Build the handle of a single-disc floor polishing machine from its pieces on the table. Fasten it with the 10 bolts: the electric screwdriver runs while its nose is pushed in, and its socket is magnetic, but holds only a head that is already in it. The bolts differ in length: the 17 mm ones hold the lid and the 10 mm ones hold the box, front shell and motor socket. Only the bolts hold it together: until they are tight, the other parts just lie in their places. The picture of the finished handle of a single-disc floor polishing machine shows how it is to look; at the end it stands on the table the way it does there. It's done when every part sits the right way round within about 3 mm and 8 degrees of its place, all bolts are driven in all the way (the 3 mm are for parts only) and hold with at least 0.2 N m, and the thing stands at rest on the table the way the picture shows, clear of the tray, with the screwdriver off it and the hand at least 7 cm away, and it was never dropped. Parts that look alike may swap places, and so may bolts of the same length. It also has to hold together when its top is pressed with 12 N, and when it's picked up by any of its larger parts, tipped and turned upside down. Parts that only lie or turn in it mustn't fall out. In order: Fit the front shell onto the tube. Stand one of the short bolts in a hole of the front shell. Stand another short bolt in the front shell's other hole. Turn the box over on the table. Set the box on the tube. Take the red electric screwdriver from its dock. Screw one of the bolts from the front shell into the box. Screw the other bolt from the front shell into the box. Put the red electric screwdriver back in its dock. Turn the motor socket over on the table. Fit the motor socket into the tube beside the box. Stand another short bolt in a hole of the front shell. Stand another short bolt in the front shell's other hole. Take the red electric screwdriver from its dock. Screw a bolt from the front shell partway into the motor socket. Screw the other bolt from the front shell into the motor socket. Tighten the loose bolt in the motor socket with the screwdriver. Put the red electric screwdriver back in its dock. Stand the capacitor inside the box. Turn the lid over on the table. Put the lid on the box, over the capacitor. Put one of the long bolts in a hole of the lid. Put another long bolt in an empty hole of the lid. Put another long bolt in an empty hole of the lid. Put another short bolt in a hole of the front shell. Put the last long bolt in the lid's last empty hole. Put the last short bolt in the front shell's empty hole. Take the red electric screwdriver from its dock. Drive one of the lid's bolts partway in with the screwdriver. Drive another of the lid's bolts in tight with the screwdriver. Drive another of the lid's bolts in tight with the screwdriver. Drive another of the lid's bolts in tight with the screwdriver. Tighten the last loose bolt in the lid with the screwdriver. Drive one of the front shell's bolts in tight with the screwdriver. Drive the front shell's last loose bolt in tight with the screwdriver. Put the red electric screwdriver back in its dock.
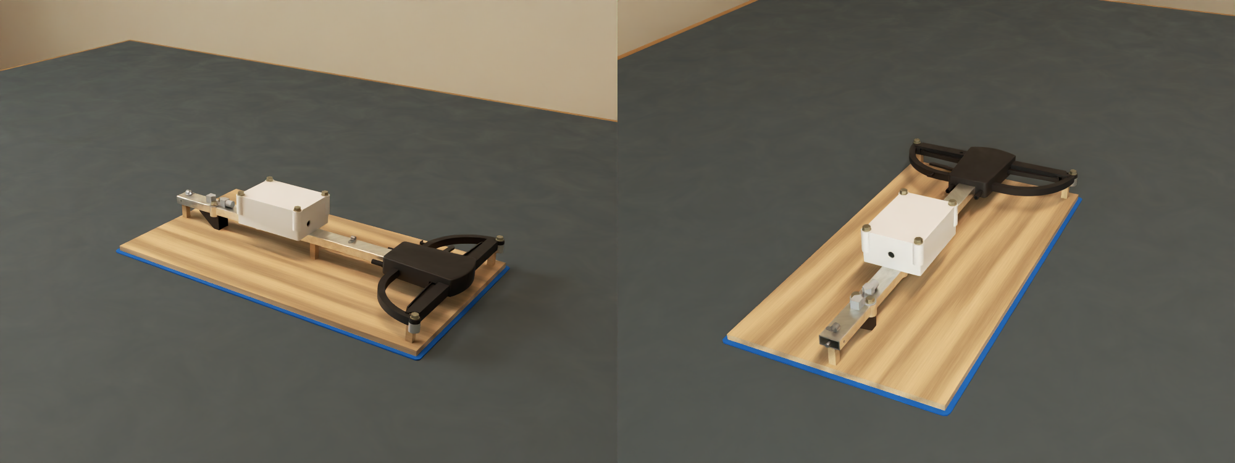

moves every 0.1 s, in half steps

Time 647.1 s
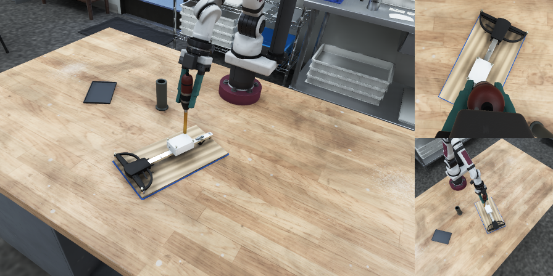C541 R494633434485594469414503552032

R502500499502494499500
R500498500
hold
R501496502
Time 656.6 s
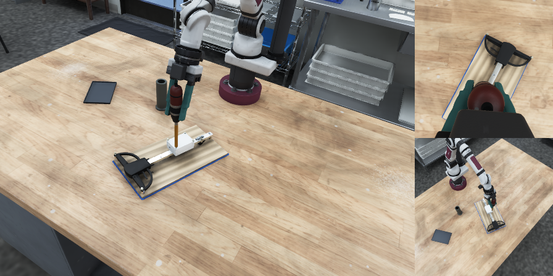C541 R488631416486594469413503549032

hold
R501502497
hold
R500500500
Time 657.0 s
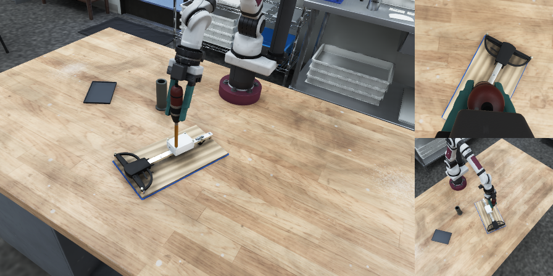C541 R488631416486594470413502549032

R500500500
R500502500498502501500
hold
hold
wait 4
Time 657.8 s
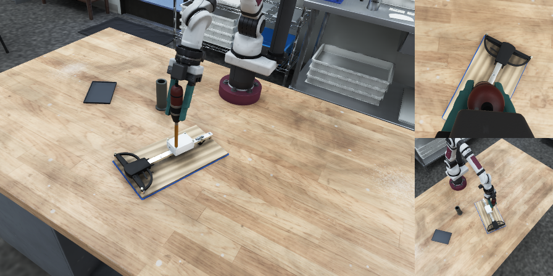C541 R488631416485594470414503550032

R500502500500496500500
R503502501498492501500
R503500503498490501500
R501500504500490500500
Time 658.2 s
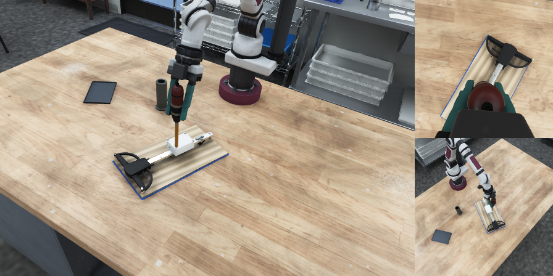C541 R488631416487594468411503545032

R499500503502490499500
R498500501502492499500
R498500501502492499500
R497500499502494499500
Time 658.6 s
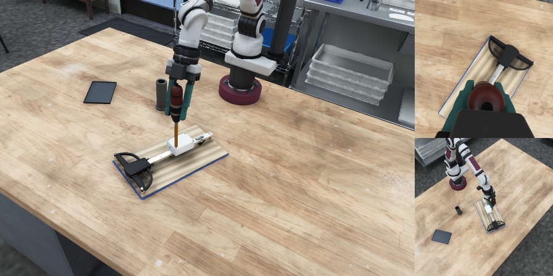C541 R488631416489594467408503540032

R497500499502496499500
R499498498501496502500
R499498498
R501498497
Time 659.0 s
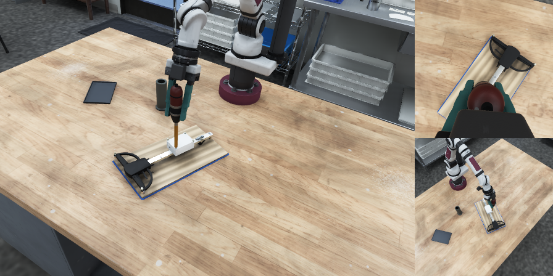C541 R488632416490594468407503538032

hold
R502498499500502500500
R502498499498504501500
R504498501498506501500
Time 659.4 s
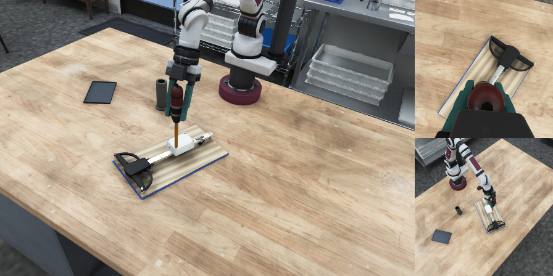C541 R488632416489594468408502539032

R503498501500506500500
R501498502500508500500
R499500503499510498500
R499500503499510498500
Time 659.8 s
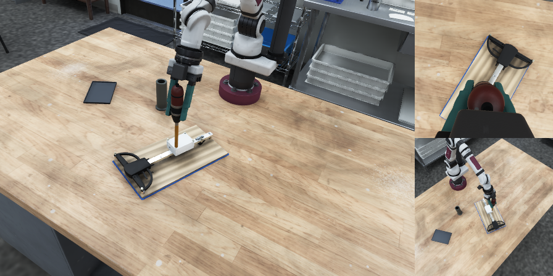C541 R488632416487594468411503545032

R498500501499510498500
R497500499500510500500
hold
hold
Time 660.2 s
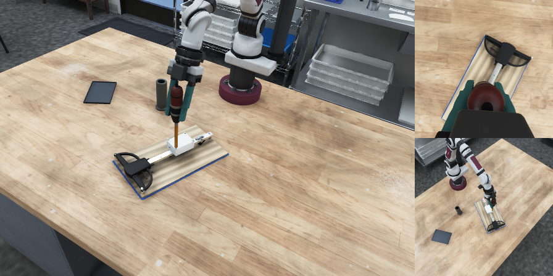C541 R488632416485594469413503550032

hold
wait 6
R500502500
hold
R500506500
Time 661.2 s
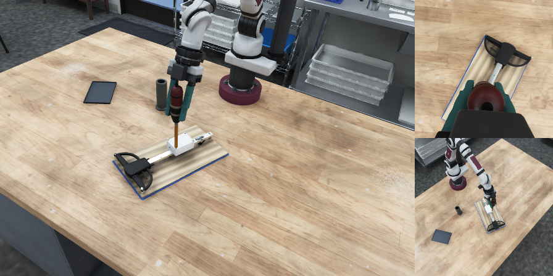C541 R488632416485594469413503550032

R500510500
R500510500
hold
R501506502
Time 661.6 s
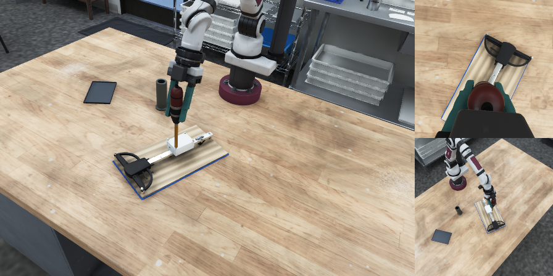C541 R488632416485594469413503550032

hold
R500506500
hold
hold
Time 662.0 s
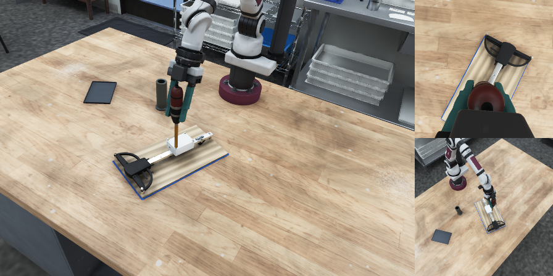C541 R488632416485594469413503550032

R499506498
hold
R500506500
hold
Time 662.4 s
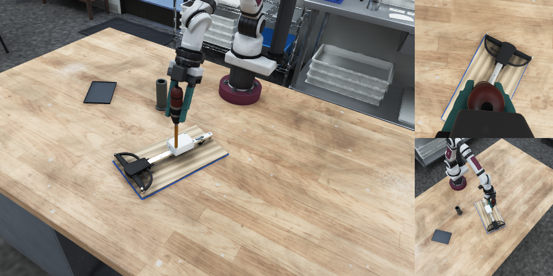C541 R488633416485594469413503550032

R500506500
hold
R500506500
R501506502
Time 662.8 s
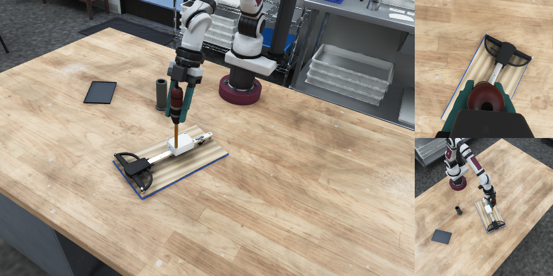C541 R488633416485594469413503550032

hold
R500506500
hold
hold
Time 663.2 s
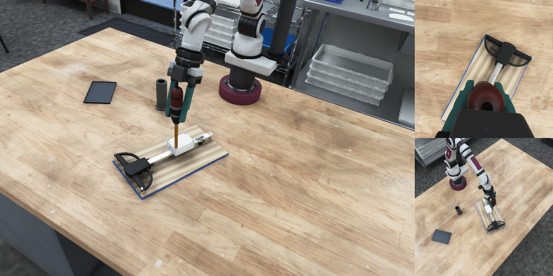C541 R488633416485594469413503550032

hold
R501506502
hold
R501506502
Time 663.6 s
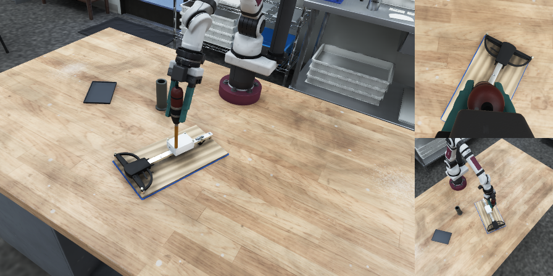C541 R488633416485594468413503550032

hold
hold
R500508500
hold
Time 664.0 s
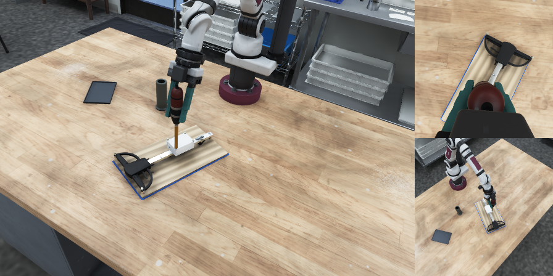C541 R488633416485594468413503550032

hold
hold
hold
hold
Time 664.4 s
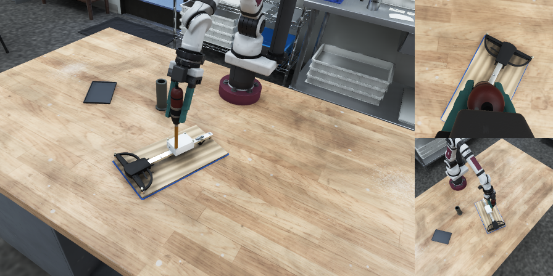C541 R488633416485594468413503550032

R501508502
hold
hold
hold
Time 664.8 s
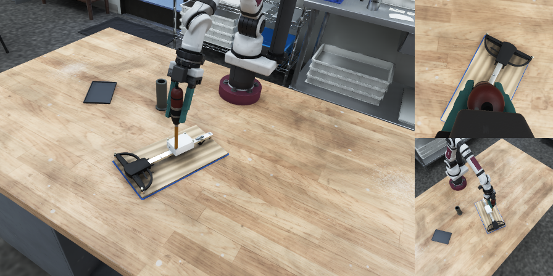C541 R488633416485594468413503550032

hold
hold
R500508500
hold
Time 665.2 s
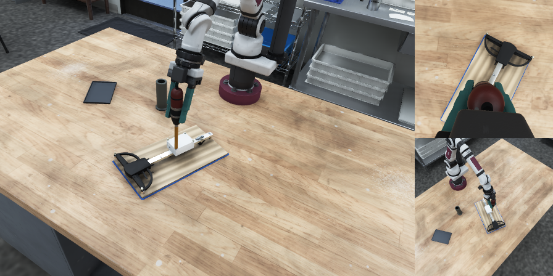C541 R488634416485594468413503550032

hold
hold
hold
hold
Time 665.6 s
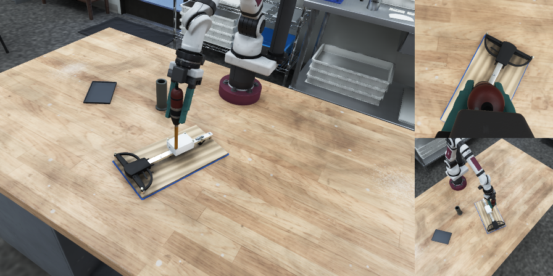C541 R488634416485594468413503550032

hold
hold
hold
hold
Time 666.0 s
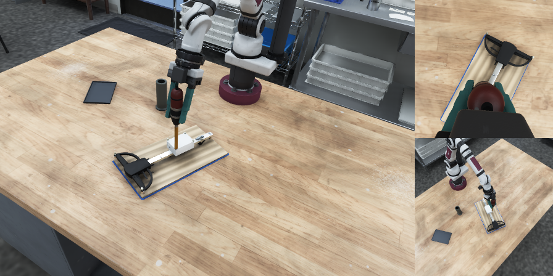C541 R488634416485594468413503550032

hold
hold
R500506500
hold
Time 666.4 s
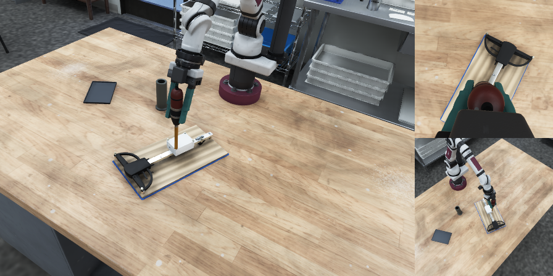C541 R488634416485594468413503550032

hold
R500506500
hold
R500506500
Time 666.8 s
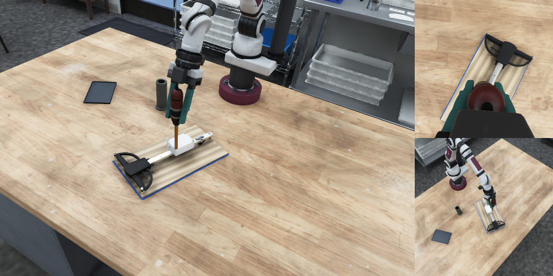C541 R488634416485594469413503549032

hold
hold
hold
hold
R500504500
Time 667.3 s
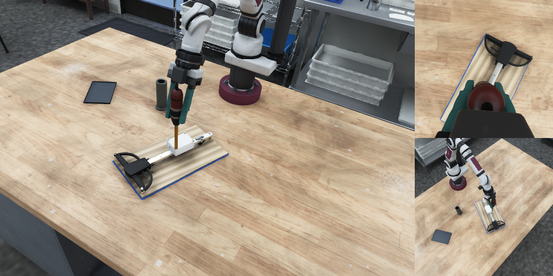C541 R488634416485594469413503550032

R500502500502496499500
R500500500502494499500
R500498500500492500500
R500498500
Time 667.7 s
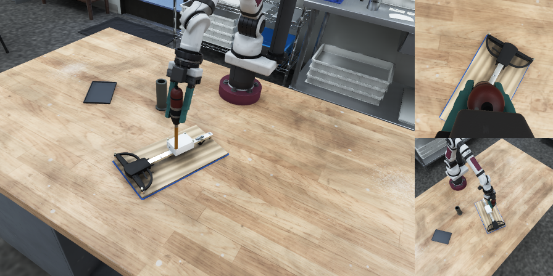C541 R488633416487594468411503546032

R500498500
R500496500
R500494500
hold
R500492500
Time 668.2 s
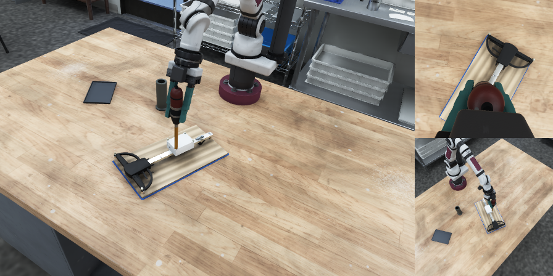C541 R488633416487594468411503546032

hold
R500494500
R500494500
R500494500
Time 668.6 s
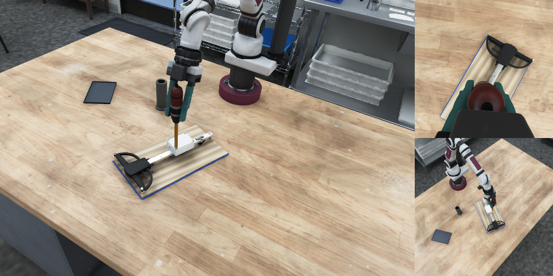C541 R488632416487594468411503546032

hold
hold
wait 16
R500496500
R500494500
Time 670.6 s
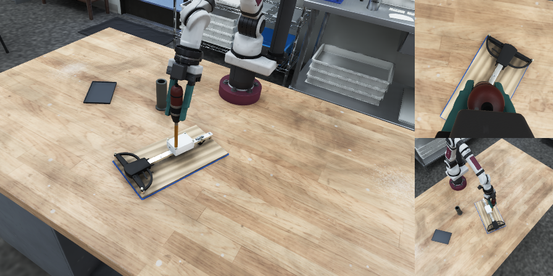C541 R488631416487594468411503546032

R500492500
R501488502
R499482503
R491480511500504500500
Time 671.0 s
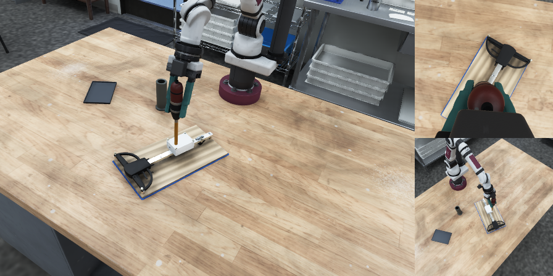C541 R488629416487594468411503546032

R479480528500508500500
R472486536500512500500
R472498536500512500500
R477508526502510499500
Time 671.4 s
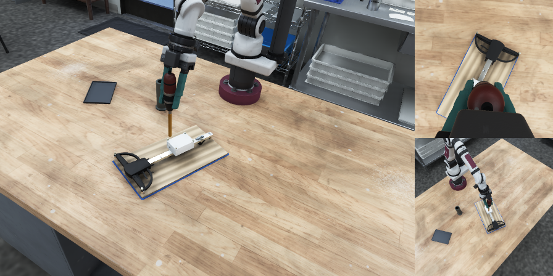C541 R482627423484594469415503552032

R488514514
R497512505
R501506502
hold
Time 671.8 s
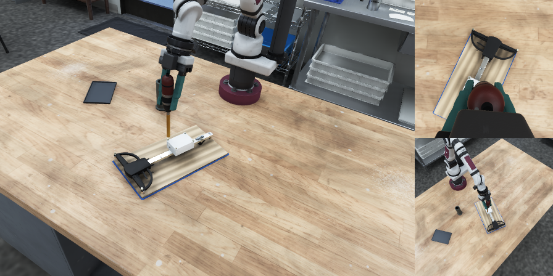C541 R482629424484594470416503554032

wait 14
R497502499
R497504499
R498506501
R499506503
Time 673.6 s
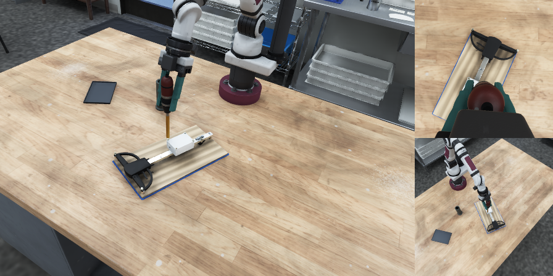C541 R481630424484594470416503554032

R500506500
R500506500
R500506500
R500506500
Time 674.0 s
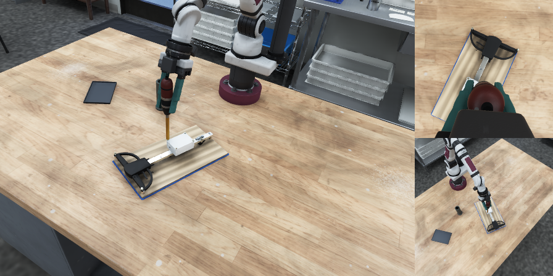C541 R481632424484594470416503554032

R500504500
R498502501499500503500
R498504501
R498506501
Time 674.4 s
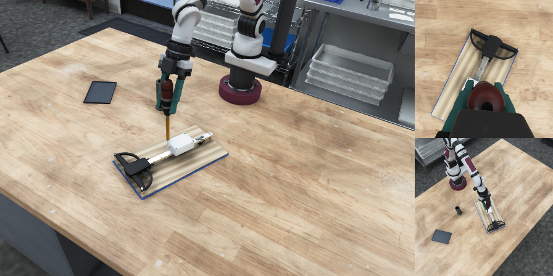C541 R481632424484594470416503554032

R500510500
R500510500
hold
hold
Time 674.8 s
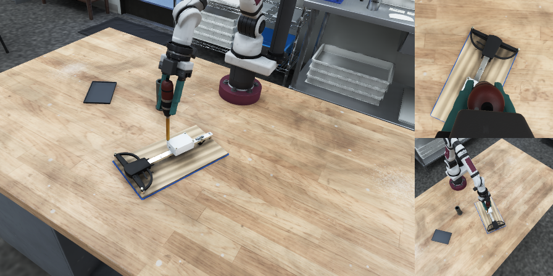C541 R481633424484594470416503553032

hold
hold
hold
hold
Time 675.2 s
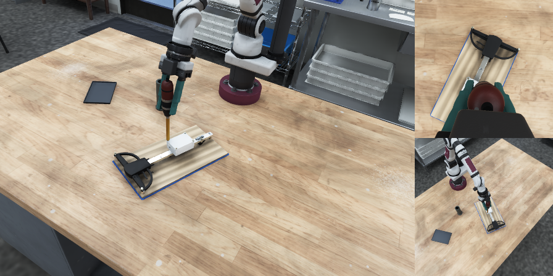C541 R481633424484594470416503553032

hold
hold
hold
R498506501
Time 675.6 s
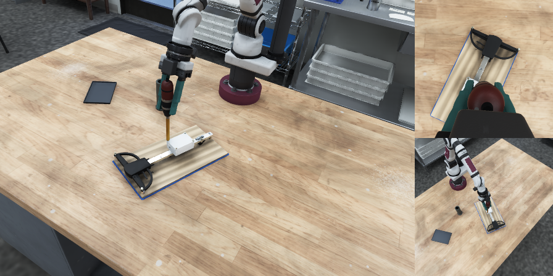C541 R481633424484594470416503554032

R498508501
hold
hold
R500506500
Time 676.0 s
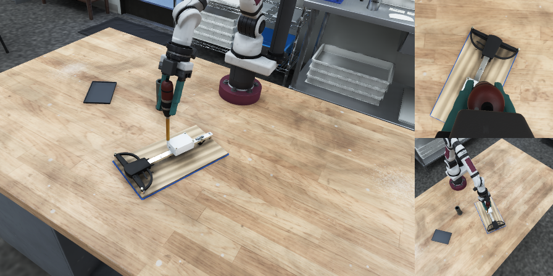C541 R481633424484594470416503553032

hold
hold
hold
hold
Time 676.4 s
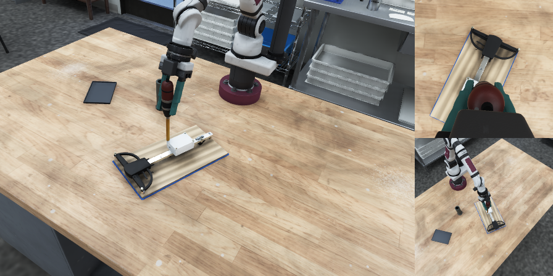C541 R481634424484594470416503553032

hold
R500506500
hold
R500506500
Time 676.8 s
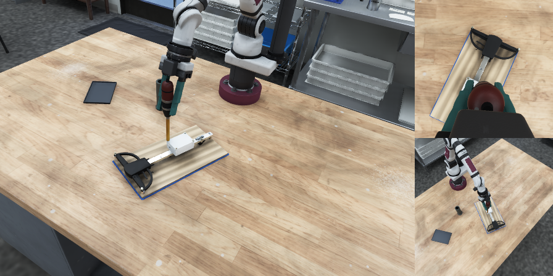C541 R481634424484594470416503553032

R500508500
hold
hold
hold
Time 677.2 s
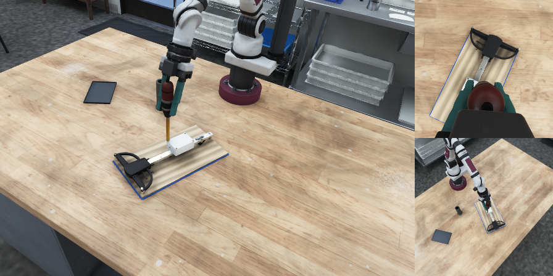C541 R481634424484594470416503553032

hold
hold
hold
hold
